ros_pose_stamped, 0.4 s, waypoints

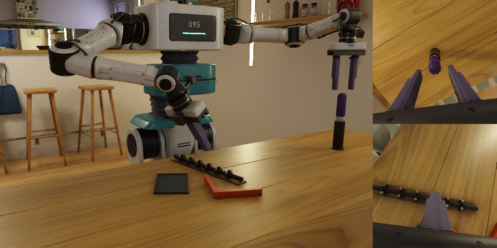R 390 -108 90, -5 55 -84, 97 22 9, 0. L 434 497 248, 0 0 -100, -35 -94 0, 58. Base. Camera 1261 -708 379, -84 51 -20, 52 86 0
right_pose: {position: {x: 0.3896, y: -0.1081, z: 0.0895}, orientation: {x: -0.589, y: -0.756, z: -0.210, w: 0.193}}
right_gripper: {position: 0.0000}
left_pose: {position: {x: 0.4337, y: 0.4971, z: 0.2480}, orientation: {x: -0.984, y: 0.176, z: 0.002, w: 0.001}}
left_gripper: {position: 0.0579}
base: {forward: 0.0000, left: 0.0000, turn_left: 0.000}

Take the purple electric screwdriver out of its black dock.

right_pose: {position: {x: 0.3741, y: -0.1150, z: 0.0743}, orientation: {x: -0.583, y: -0.700, z: -0.272, w: 0.309}}
right_gripper: {position: 0.0002}
left_pose: {position: {x: 0.4337, y: 0.4970, z: 0.2483}, orientation: {x: -0.984, y: 0.176, z: 0.002, w: 0.002}}
